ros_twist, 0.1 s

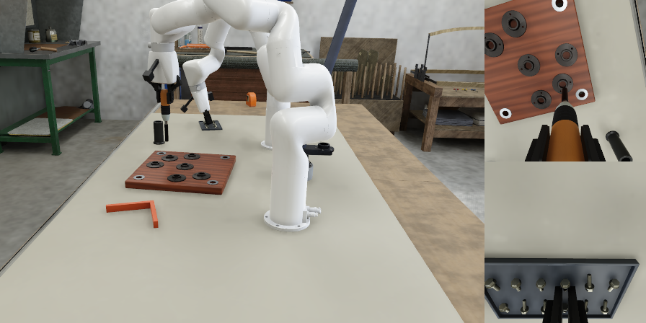R 371 -622 31, -28 -7 -96, 23 -97 0, 6. L 461 -71 254, 0 -2 -100, 94 -35 1, 31. Camera 164 1414 565, 2 -94 -34, -100 -3 2

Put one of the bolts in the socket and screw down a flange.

right_twist: {linear: {x: 0.002, y: 0.000, z: -0.004}, angular: {x: 0.00, y: 0.00, z: 0.00}}
right_gripper: {position: 0.001}
left_twist: {linear: {x: 0.000, y: 0.000, z: 0.000}, angular: {x: 0.00, y: 0.00, z: 0.00}}
left_gripper: {position: 0.020}
